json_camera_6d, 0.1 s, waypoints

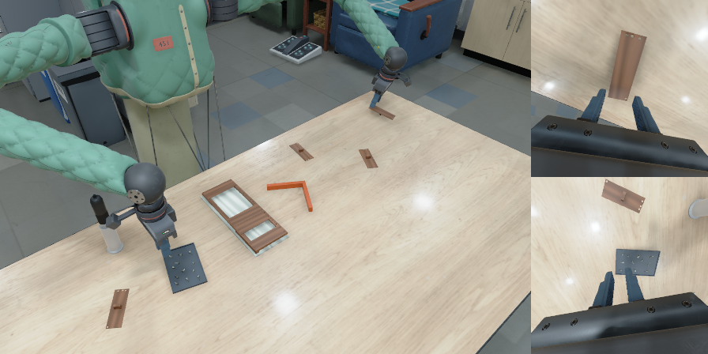R -247 171 980, 2 76 65, -62 -50 61, 20. L 463 -317 1713, -17 67 73, -54 56 -64, 48. Base. Camera 1693, -2 -76 -65
{"right": {"position": [-0.247, 0.171, 0.980], "rotation": [-0.785, 0.417, -0.459, -0.619, -0.499, 0.606], "gripper": 0.020}, "left": {"position": [0.463, -0.317, 1.713], "rotation": [0.827, 0.496, -0.264, -0.536, 0.556, -0.635], "gripper": 0.048}, "base": [0.000, 0.000, 0.000]}

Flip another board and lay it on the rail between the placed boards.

{"right": {"position": [-0.248, 0.172, 0.980], "rotation": [-0.785, 0.418, -0.457, -0.619, -0.499, 0.607], "gripper": 0.021}, "left": {"position": [0.463, -0.312, 1.720], "rotation": [0.823, 0.498, -0.272, -0.542, 0.549, -0.636], "gripper": 0.048}, "base": [0.000, 0.000, 0.000]}
